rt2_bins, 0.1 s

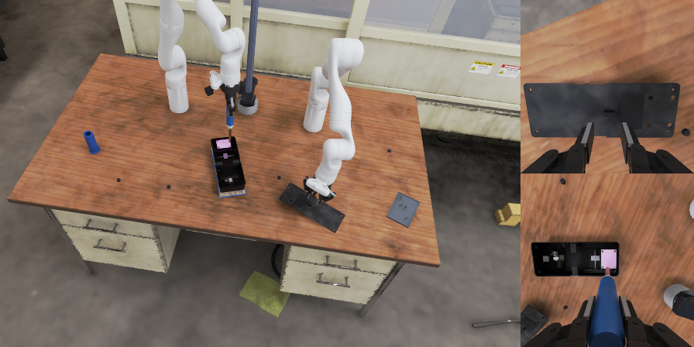R 304 -30 1028, 1 -1 -100, -94 -34 -1, 30. L 542 354 847, -5 -10 -99, -39 -91 11, 34. Camera 1488 197 2151, -62 -4 -79, -14 99 5

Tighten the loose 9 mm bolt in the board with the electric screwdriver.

0 123 126 128 128 128 128 196 128 128 128 128 128 128 153
